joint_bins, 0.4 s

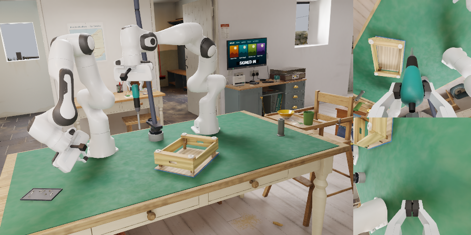R joints -58 8 23 146 37 60 -97, 402 -490 125, 0 68 -73, 56 -61 -57, 2. L joints 21 27 52 79 -21 84 27, 391 -212 422, 0 0 -100, -71 -71 -1, 35. Camera 1746 -580 650, -89 37 -27, 40 91 -6

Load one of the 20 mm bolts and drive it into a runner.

137 125 129 135 155 157 235 1 128 128 128 128 128 128 128 79
